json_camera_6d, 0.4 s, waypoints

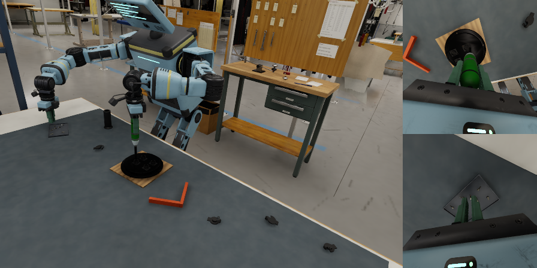R -814 -76 1370, -11 88 47, 8 -46 88, 9. L -281 -24 1067, -9 87 48, -38 -47 80, 33. Base. Camera 1466, 10 -88 -47
{"right": {"position": [-0.814, -0.076, 1.370], "rotation": [-0.992, -0.129, 0.018, 0.076, -0.463, 0.883], "gripper": 0.009}, "left": {"position": [-0.281, -0.024, 1.067], "rotation": [-0.922, 0.103, -0.374, -0.376, -0.474, 0.797], "gripper": 0.033}, "base": [0.000, 0.000, 0.000]}

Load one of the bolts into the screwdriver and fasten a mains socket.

{"right": {"position": [-0.814, -0.075, 1.370], "rotation": [-0.992, -0.129, 0.018, 0.076, -0.464, 0.883], "gripper": 0.010}, "left": {"position": [-0.281, -0.023, 1.067], "rotation": [-0.925, 0.101, -0.367, -0.369, -0.470, 0.801], "gripper": 0.000}, "base": [0.000, 0.000, 0.000]}
